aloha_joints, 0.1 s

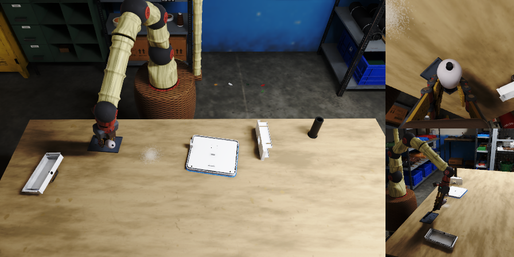R joints 15 9 39 77 -19 66 -48, 536 -218 856, -25 -25 -94, 69 -73 1, 29. Torso joints 52. Base. Camera 1373 171 1893, -66 0 -75, 0 100 0
[0.257, 0.149, 0.688, 1.349, -0.330, 1.157, -0.845, 0.22, 0.052, 0.000, 0.000, 0.000]

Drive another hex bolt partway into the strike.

[0.262, 0.144, 0.694, 1.359, -0.333, 1.146, -0.846, 0.00, 0.052, 0.000, 0.000, 0.000]
